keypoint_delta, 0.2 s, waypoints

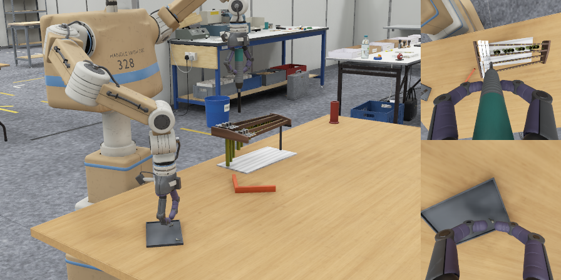R -128 622 1384, 4 100 4, 32 -5 95, 11, tips 0 -14 130, 0 13 130. L 93 295 1904, 0 100 -1, 76 0 65, 24, tips 0 22 130, 0 -19 131. Base. Camera 640, -1 27 96, 100 3 0

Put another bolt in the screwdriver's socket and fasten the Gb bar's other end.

R498501497499500515511499498t500499500i500500500 L500499500489501491511501510t500487493i500521488 B500500500
